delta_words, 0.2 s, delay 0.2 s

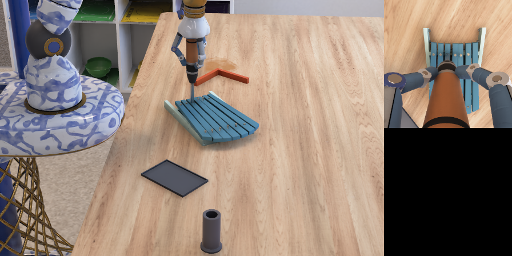R 2 735 1738, -3 100 7, 100 3 -8, 29, tips 0 -24 145, 20 8 145, -16 14 144. Base. Camera 903, 0 48 88, 100 0 0

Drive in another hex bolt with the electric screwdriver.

R left 29 down 1 near 7 tipaway 2 tipright 12 close 15t500521490i475489486m519483488
